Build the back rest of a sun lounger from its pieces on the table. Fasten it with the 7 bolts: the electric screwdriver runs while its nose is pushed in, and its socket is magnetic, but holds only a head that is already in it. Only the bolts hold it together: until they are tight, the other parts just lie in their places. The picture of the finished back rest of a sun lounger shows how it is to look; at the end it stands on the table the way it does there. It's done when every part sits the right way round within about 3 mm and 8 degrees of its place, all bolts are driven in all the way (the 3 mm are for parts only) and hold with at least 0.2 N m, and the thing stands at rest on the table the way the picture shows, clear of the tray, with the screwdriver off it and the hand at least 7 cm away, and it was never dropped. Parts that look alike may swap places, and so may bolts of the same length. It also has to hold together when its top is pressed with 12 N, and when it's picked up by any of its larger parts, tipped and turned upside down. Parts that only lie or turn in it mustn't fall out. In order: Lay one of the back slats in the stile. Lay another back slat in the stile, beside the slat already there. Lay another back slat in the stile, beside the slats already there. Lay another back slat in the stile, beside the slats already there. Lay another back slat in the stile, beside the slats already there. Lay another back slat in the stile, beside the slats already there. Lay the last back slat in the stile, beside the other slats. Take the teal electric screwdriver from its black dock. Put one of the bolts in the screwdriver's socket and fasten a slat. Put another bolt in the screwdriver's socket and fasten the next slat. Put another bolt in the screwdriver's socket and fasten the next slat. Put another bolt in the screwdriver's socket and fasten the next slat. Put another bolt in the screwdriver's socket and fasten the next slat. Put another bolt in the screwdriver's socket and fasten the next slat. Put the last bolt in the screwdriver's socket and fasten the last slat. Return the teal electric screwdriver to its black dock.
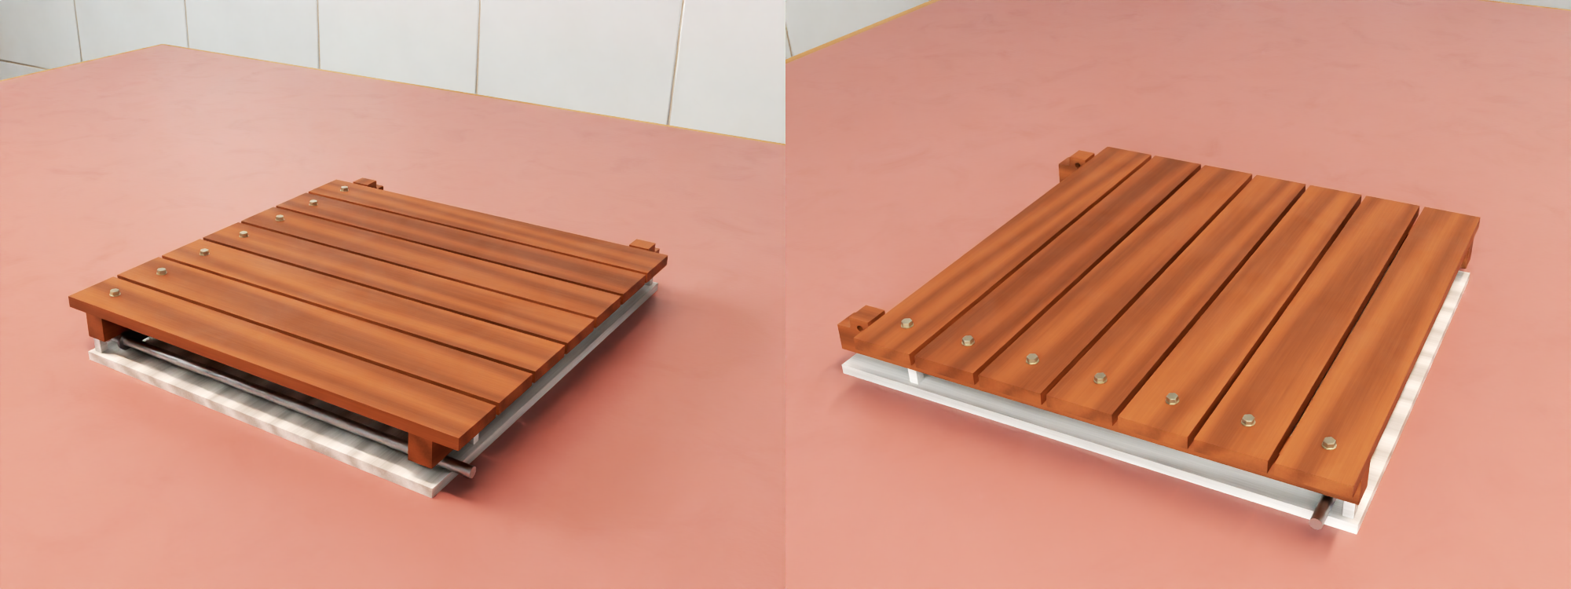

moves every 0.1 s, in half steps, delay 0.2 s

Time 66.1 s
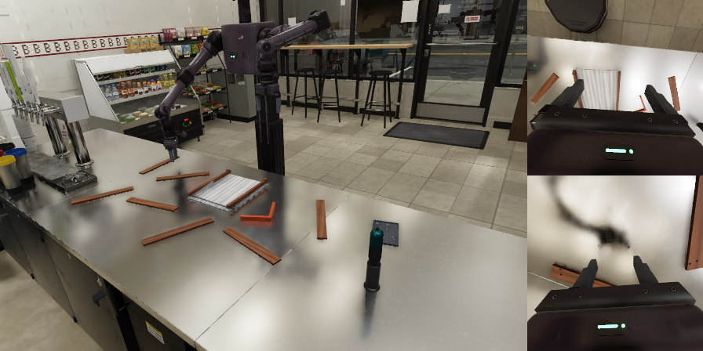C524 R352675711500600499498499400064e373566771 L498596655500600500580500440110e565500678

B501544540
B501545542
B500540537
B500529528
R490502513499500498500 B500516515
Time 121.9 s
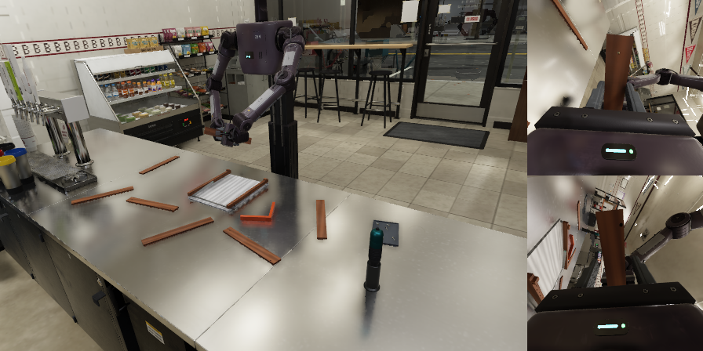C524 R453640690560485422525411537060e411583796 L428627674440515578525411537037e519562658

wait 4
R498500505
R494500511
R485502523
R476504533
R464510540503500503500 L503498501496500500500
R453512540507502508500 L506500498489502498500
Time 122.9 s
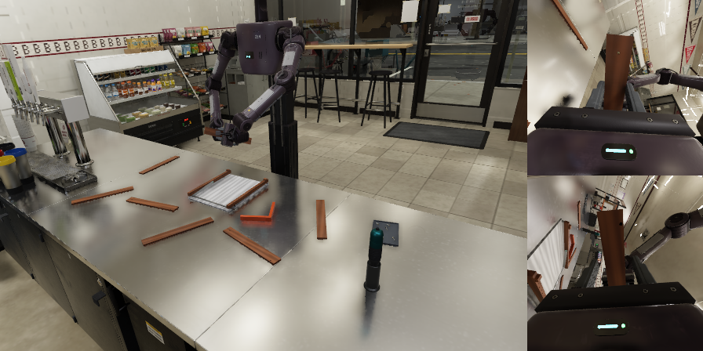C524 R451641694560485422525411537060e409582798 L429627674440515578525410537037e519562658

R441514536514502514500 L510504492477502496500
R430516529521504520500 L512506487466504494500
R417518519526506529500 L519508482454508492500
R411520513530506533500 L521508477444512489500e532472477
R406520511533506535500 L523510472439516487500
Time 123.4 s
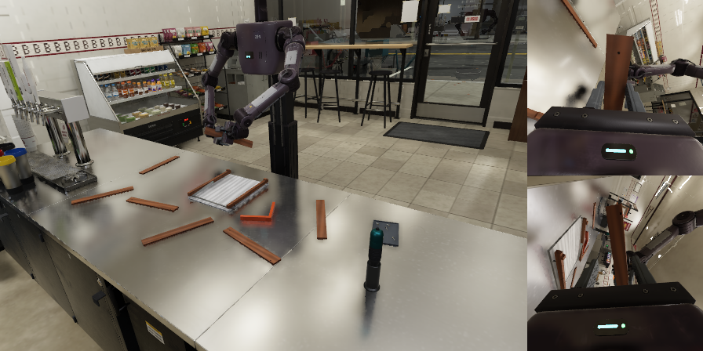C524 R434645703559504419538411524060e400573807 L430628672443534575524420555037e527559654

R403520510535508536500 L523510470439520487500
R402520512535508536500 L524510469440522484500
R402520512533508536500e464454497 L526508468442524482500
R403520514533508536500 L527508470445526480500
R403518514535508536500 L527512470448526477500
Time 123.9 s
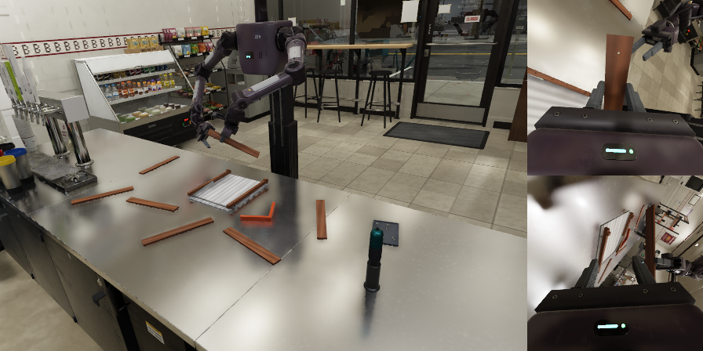C524 R407651706544547424566426493060e389559811 L436631663461577550529459586037e530548647

R401518517536508538500 L525522471453526478500
R400514517534508538500 L521536472460524481500
R400514517534508538500 L517558478470518484500
R400512517534508538500 L515576483478514487500
R400512517533508536500 L513588489483510489500
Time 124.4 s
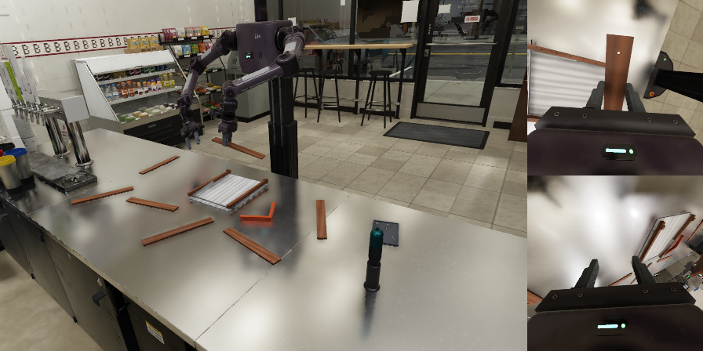C524 R379656711516581443585460467060e384553807 L442638655486597517546491588037e519543647

R401510517532508537500 L510594492486508491500
R410508518529508536500 L509590495486508492500
R425508516527506530500 L509576496489508494500
R445504513519506523500 L509556496492506495500
R464500507512504515500 L507536497494504496500
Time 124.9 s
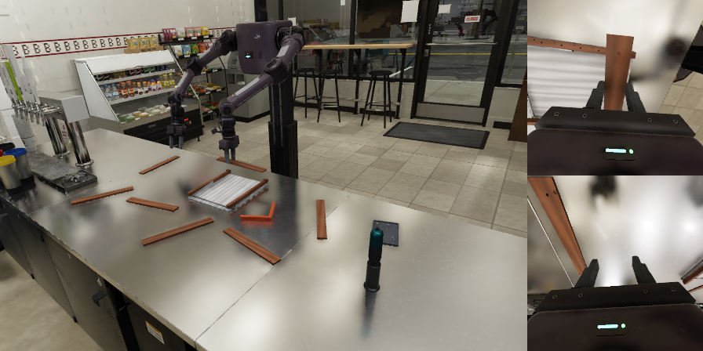C524 R351659716483594470589502454060e382554798 L444663652497600504554498584037e507552656

R482500505507502508500 L506518498
R496500501 L504506500498500501500
R502498499501500502500
hold
hold
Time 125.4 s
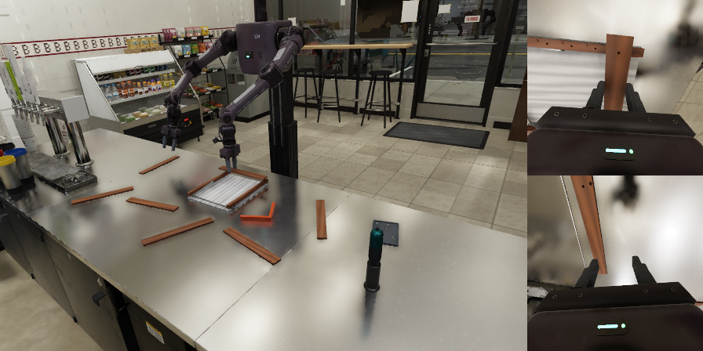C524 R343660718473594479587514453060e382555795 L445671651499600500556501583037e504555659

R503498501
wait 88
L504502500
L504506500
L503510503
L503512503
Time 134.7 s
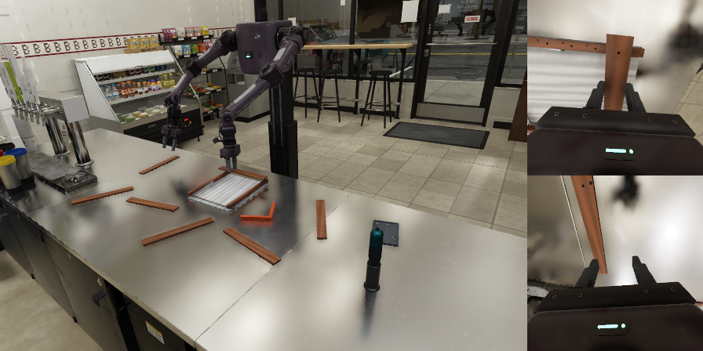C524 R344660717473594479587514453060e382555795 L445671651499600500556500583037e504555660

L503514503
L503514501502502499500
L503510501
L503506501
hold
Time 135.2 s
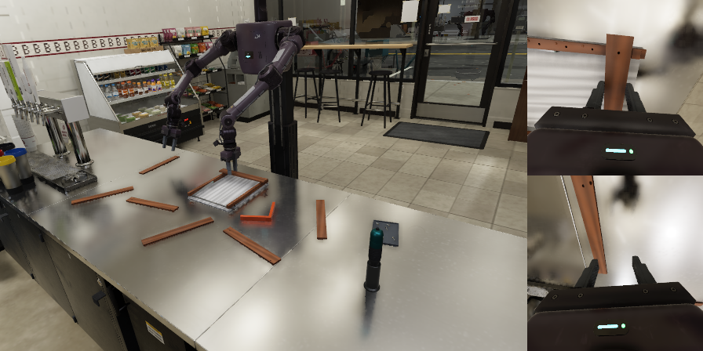C524 R344660717473594479587514453060e382555795 L445675651500600501557499582037e501558663

L504500500
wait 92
L503498503500500500514
L503498503500500500507
hold
hold
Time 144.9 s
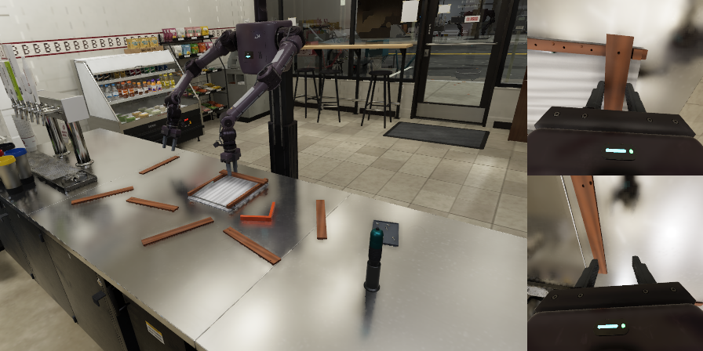C524 R344660717473594479587514453060e382555795 L445676651500600501557500582037e501558663

L504498500
hold
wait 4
L503496501500500500504
L502494499
L502488499499500503506
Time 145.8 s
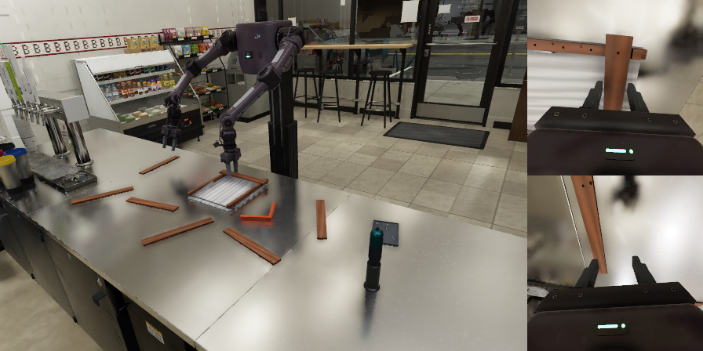C524 R344660717473594479587514453060e382555795 L445676651500600501557499582044e501558663

L503478501
L505468502500500500513
L505464502
L503462501500500500503
L503468501
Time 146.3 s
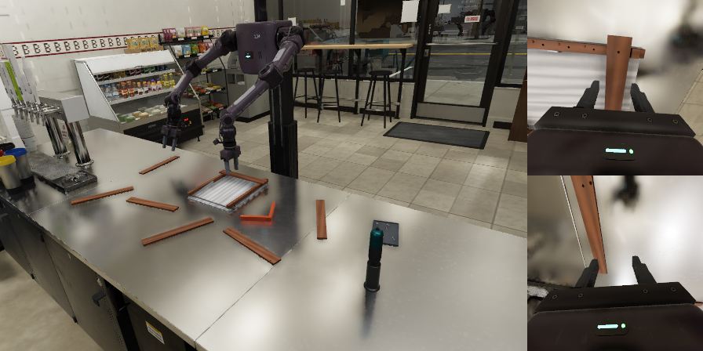C524 R344660717473594479587514453060e382555795 L445670651499600500557500582057e504555659

L503478501
L503488501
hold
hold
hold
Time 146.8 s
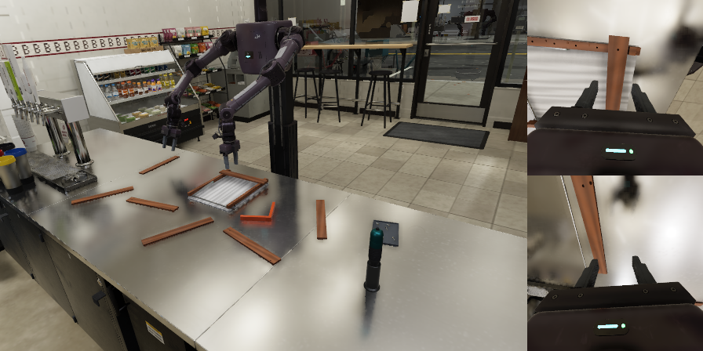C524 R344660717473594479587514453060e382555795 L445665651499600500557500582060e506552656

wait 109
R501498504500500500504 L506498500
R495500510502502495500e495496487 L514494492498496501500
R489500521507504491500 L523492482496494501500
R481502535512504482500 L537488468494490502500
R476506548518506476500 L552484456493486503500
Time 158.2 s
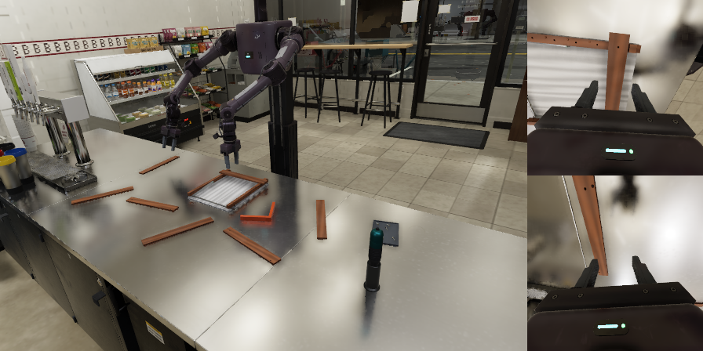C524 R342661720476595482587512452064e381554794 L447664649499600499555501584060e509551654

R473504551520506475500 L564480445491482505500
R476502548518506476500 L572478438490480506500
R482500537514506482500 L575478434488478507500
R490498525509504490500 L574478437488478507500
R499498513505502496500 L574476437490480508500
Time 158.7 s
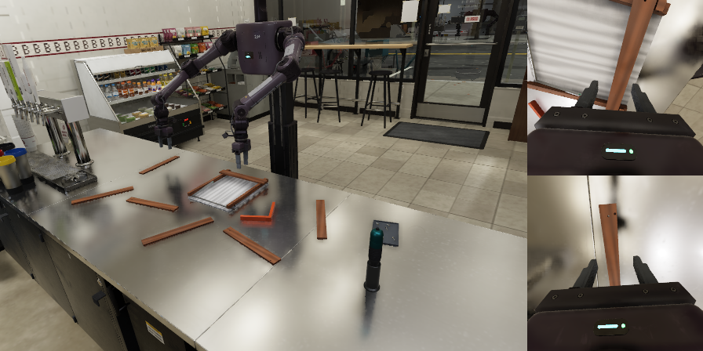C524 R335662732498600498586501448064e380555781 L464659633495599489539512591060e528546647

L576474436490480508500
L577476438488480509500
R503496501 L576478436488480509500
L576478436490480508500
L572478438491480510500
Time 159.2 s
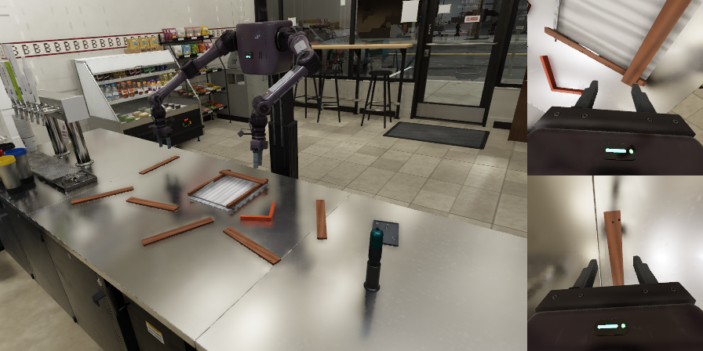C524 R334662734500600500585500448064e381555778 L486652613490597476517525595060e550540645

L564480445491482510500
L552482456492486507500
L538486470496490506500
L523492482497494503500
L512496491
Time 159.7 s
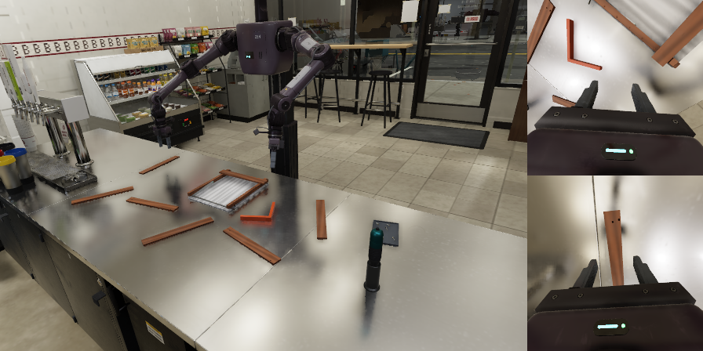C524 R334662733499600500585501448064e381555778 L500648601487594469502531595060e563536648

hold
hold
hold
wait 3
R503500503 L501502502
R503512501e501514487 L501512502e496516500
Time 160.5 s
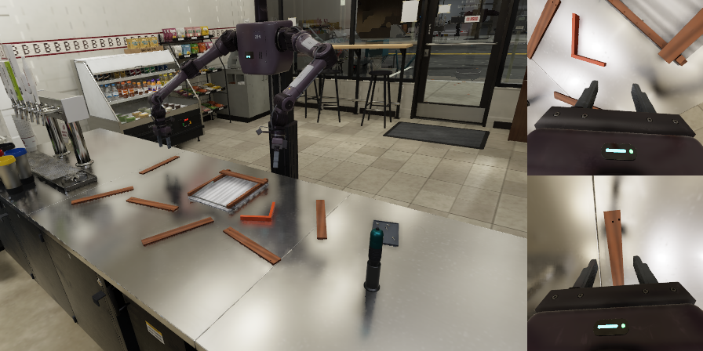C524 R334662733499600500585501448064e381555778 L501647600487594468501532595060e564535649

R503528501e501530487 L501528504e496534500
R503540501e501544491 L503540501e497546499
R501542502e501548491 L500542500e495548498
R503538501e499544492 L501540502e495544498
R503526501e499530492 L501526502
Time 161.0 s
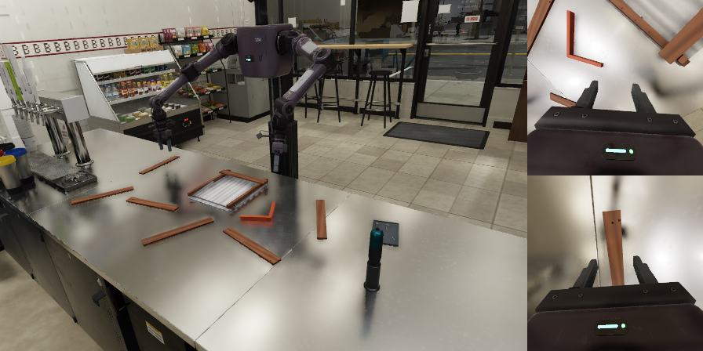C524 R334670734499600500585501448064e381563777 L501655600488594468501532595060e564544649

hold
hold
hold
hold
hold
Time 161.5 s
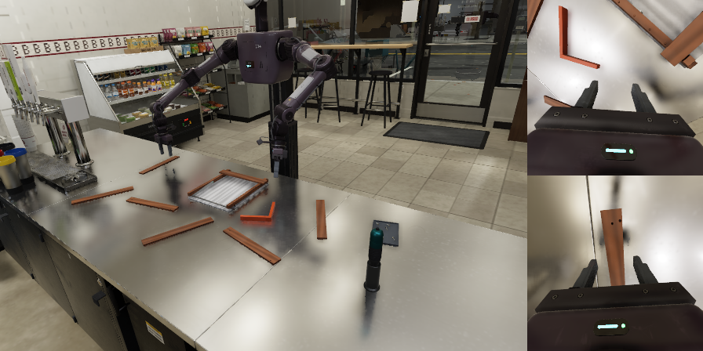C524 R334675733499600500585501448064e380567778 L501659600487594468501532595060e564548649

hold
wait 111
R503500503500500500503
R503506503
R503514503500500500494
R503520503
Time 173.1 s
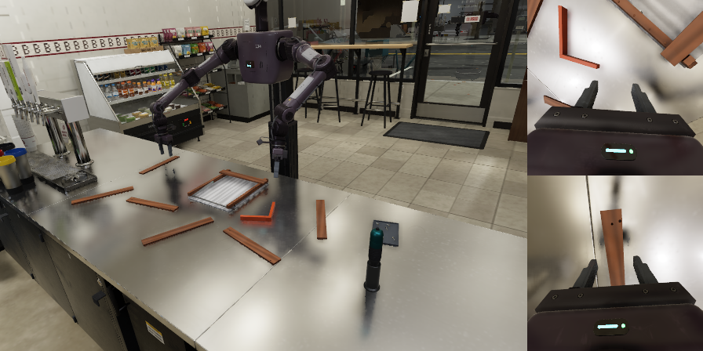C524 R334675734500600500585501448064e381567777 L501660600487594468501532595060e564548649

R503524503500500500490
R504528505
R503524503
R503516503
R503508501
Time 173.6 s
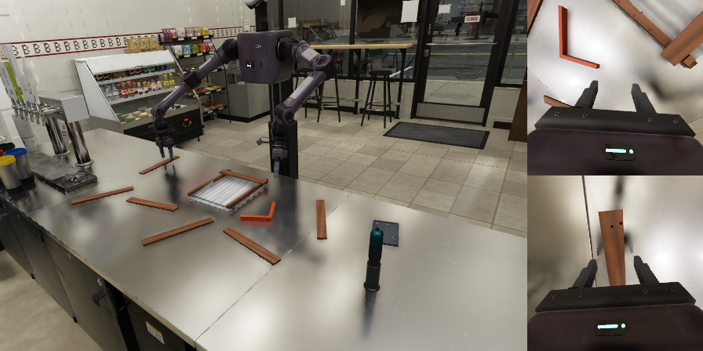C524 R334682734500600500585500448055e384570770 L501660600487594468501532595060e564548649

R503504503
R503502503
hold
hold
hold
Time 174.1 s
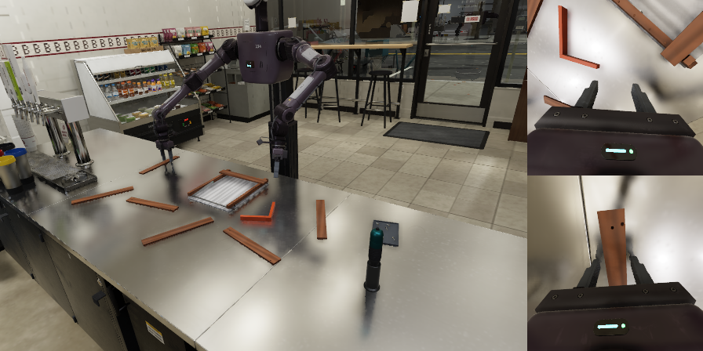C524 R334685734500600500585500448055e386572764 L501660600487594468501532595060e564548649

R506494504499500498460
R506496504499500498460
R505496502498500501460
hold
R504496505500500500460
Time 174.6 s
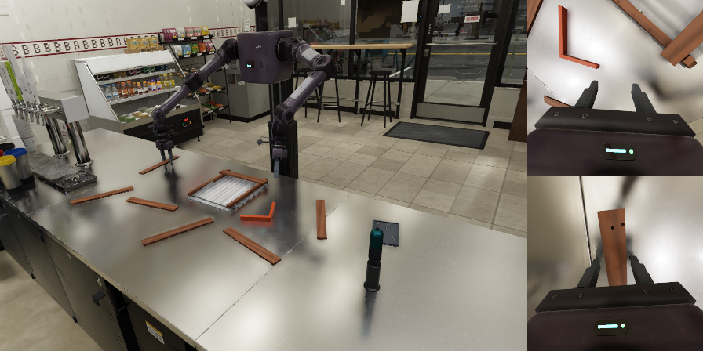C524 R334685734501600500585500448055e386572764 L501660600487594468501532595060e564548649

R506496504500500500462
hold
hold
R503496503
hold
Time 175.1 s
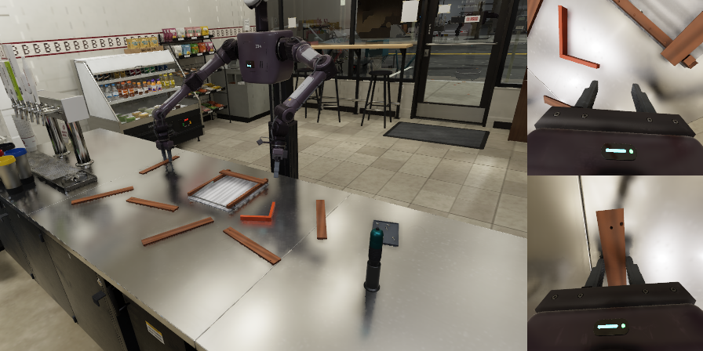C524 R334685734500600500585500448037e386572765 L501660600487594468501532595060e564548649

hold
hold
hold
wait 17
L501498502501498502500
R505490502 L494498507503496507500
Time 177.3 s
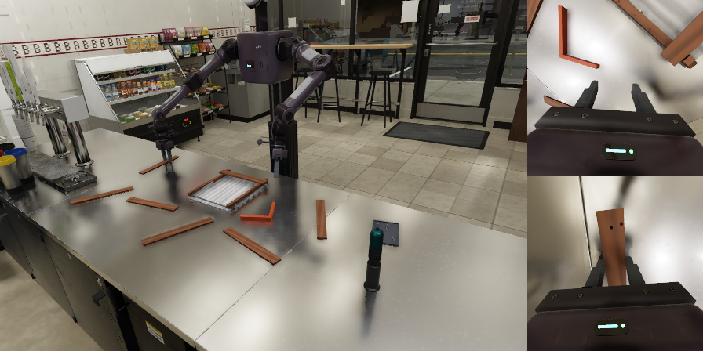C524 R334685734500600500585500448037e386571764 L501660600487594468501532595060e564548649

R505484502 L488496513505494513500
R506472504 L473490523513488523500
R508462503 L459488533520482535500
R517454500498498494500 L449486541527478543500
R531452490496498489500 L443482546533476547504
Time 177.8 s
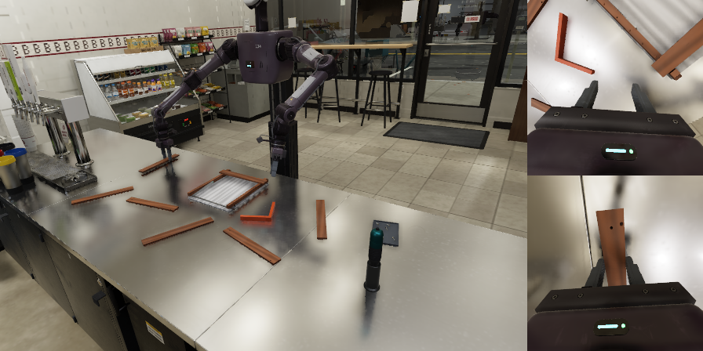C524 R335679734500600500585500448037e382569774 L494658606470593478484518597060e568548650

R548456479495496482500 L438480545538476549500
R565460468492496475500 L436480546540478549500
R580462458490494469500 L438478545542478548500
R589464457490494468500 L439476547546480547497
R594466455489494466500e502500478 L440474549547482544500
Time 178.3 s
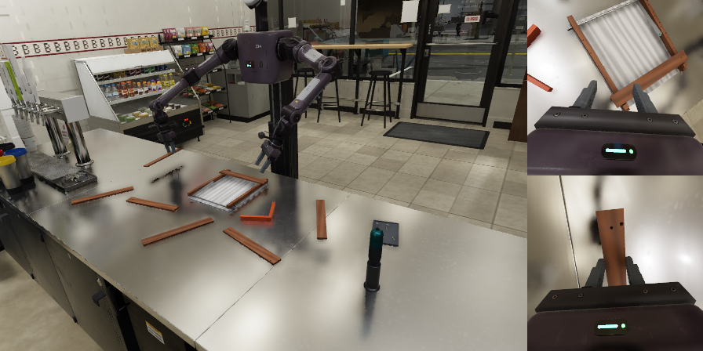C524 R351668725522597493585478452037e380566779 L476653618434575500465469588064e571552653

R594466455486494465500e499492475 L440472549549484543500
R592464456486494465500e496488474 L441474547551486543500
R593464458487494466500e496488474 L441474547552490540500
R595464457487494466500e499488475 L441474547554492539500
R593462458484494465500e499490475 L442472544556496539500
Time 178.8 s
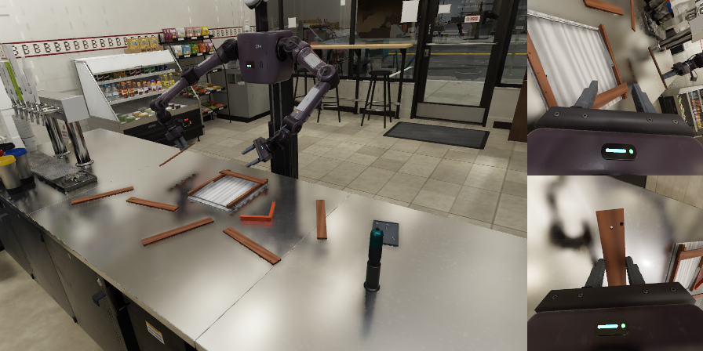C524 R374659713549586485577449461037e379564775 L461646630411542517475424560061e568563656

R591462458484494465500e501492474 L447472546555500537500
R590462456485496467500e502494471 L447472546554500535500
R590460455485496467500 L454474541549502532500
R589460457485496467500 L462478534541506527504
R591462458484496465500 L473482525529506521500
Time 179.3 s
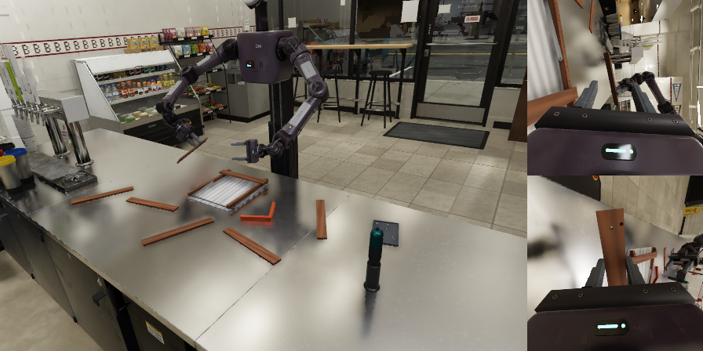C524 R398649700574563478558423473037e380563770 L446639642404499527505401512061e557581665

R590462456484496465500e517522472 L483488517520502514500
R590460456483498468500 L492494507
R587458460483498468500 L500496504503502501500
R577462466487498471500
R564468471489500476500
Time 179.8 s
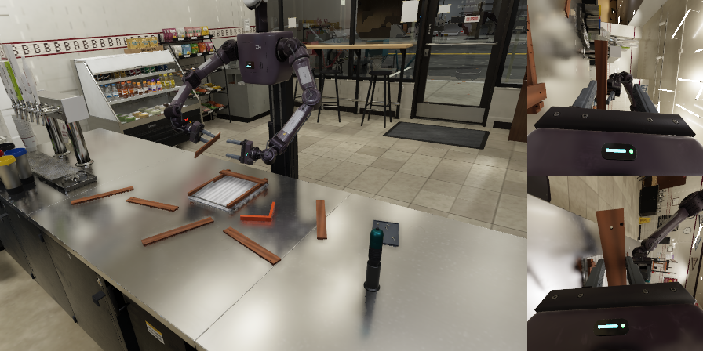C524 R423639688591533473531405488037e384570764 L441637646406483529516401494065e552587668

R546476480491500482500
R530484488493500488500 L501498502498498501503
R515492494
L501498502500500500500
L501498502500500500494
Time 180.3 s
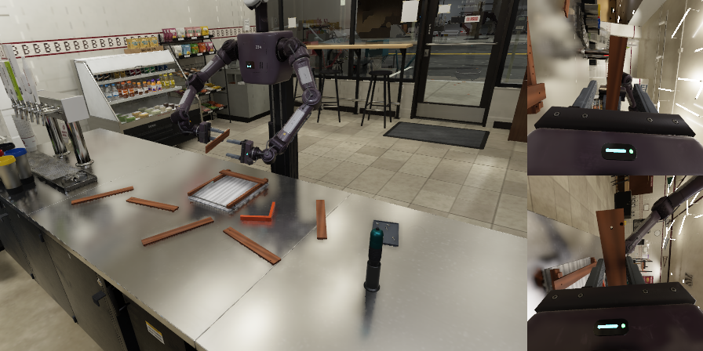C524 R434633682594517472516401496037e389574761 L442637646406483528516401495068e552587668

hold
hold
L501498502500500500504
hold
hold
hold
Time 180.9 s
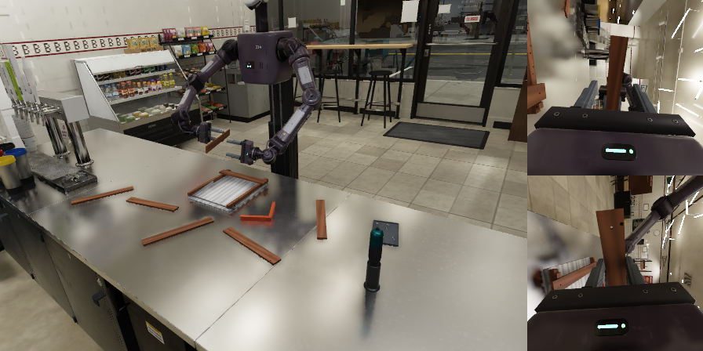C524 R434633682594517472516401496037e389574761 L442637646406483528516401495062e552587668

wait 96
L500498504
L493496505
L486496508500500500496
L476492509
L466492511498500501493
L458490514
L455488517500500500490
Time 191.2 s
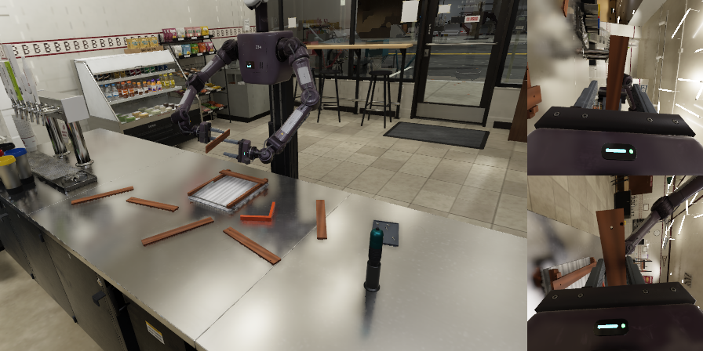C524 R434633682594517472516401496037e388574761 L436636647406483528516401495062e549588668

L459490516500500500500
L466494513
L476494509
L483494506
L491496504
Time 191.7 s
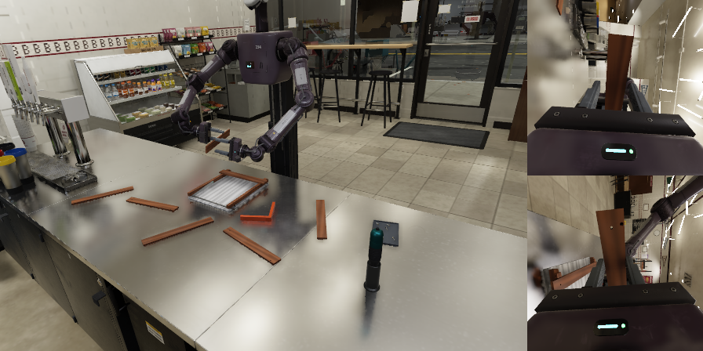C524 R434633682594517472516401496037e388574761 L426634651406483528516401495052e543589669

hold
L501498502
L501498502500500500460
L501496502500500500460
L501498502500500500460
L503498501498500501460
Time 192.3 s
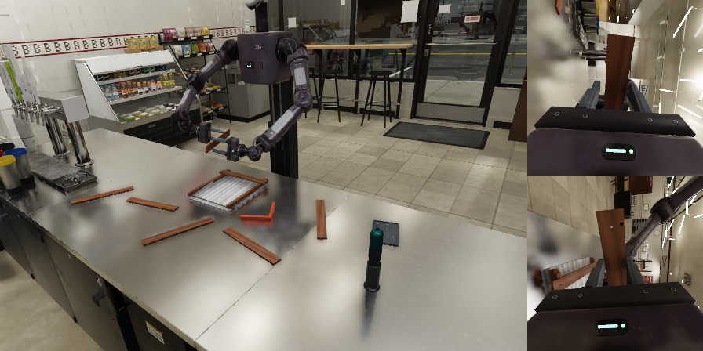C524 R434633682594517472516401496037e388574761 L424633651406483529516401495042e541589668

L503498503498500501463
hold
L501500504500500500500
hold
hold
hold
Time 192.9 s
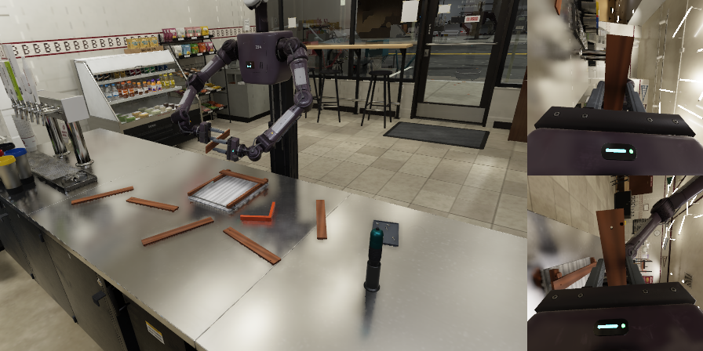C524 R434634682594517472516401495037e388574761 L424634651406483528516401495037e542589669

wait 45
R503496503499500498523
hold
hold
R503496501498500501500
hold
hold
hold
hold
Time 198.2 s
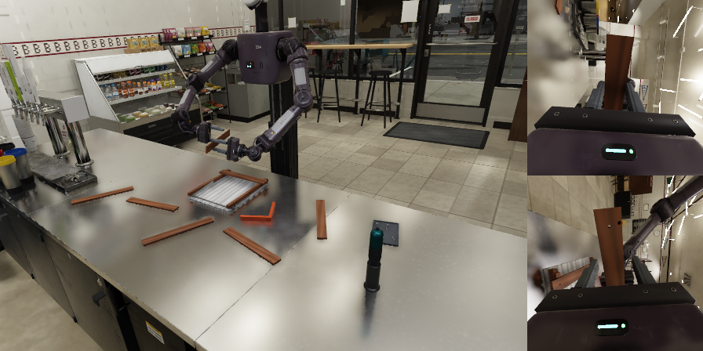C524 R434633682594517472516401496060e388574761 L424634651406483529516401496037e541589669

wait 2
R501498504
R493498505
R484496508
R472492511
R459492516501500502500 L503498501
R444496522501500508500e481460495 L506502498502500495500
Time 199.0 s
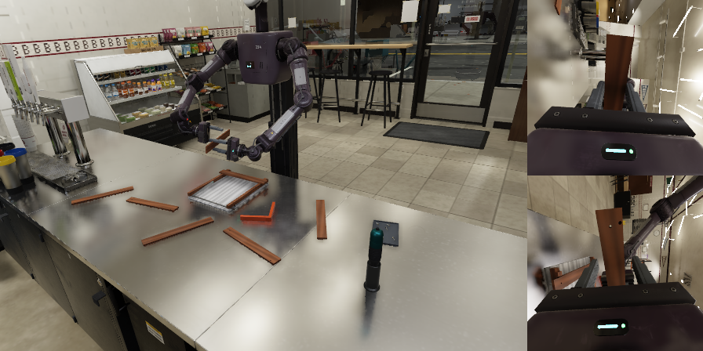C524 R431633683594517472516401496060e387572760 L424634651406483529516401496037e541589669

R434504528503502518500 L509508495507502484500
R425514533505504530500 L516516492511502472500
R419526535507504540500 L525524488513502461500
R418532536506504549500 L531532481517502450500
R414538538507506557500 L536538476521500445500
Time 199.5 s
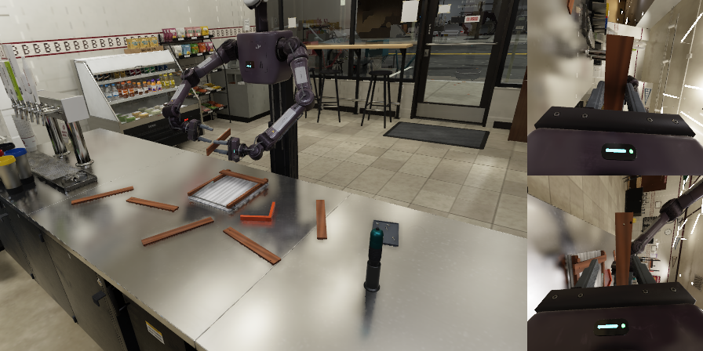C524 R412635689589534470533406492060e380563767 L426637649404496529501401489037e547584665

R410542539508508559500 L540538476522496440500
R406540541508508559500 L543538477521492438500
R404538541508506559500 L543538477519488439500
R401534538508506559500 L542538475518486442500
R399534539508508559500 L544538474517482440500
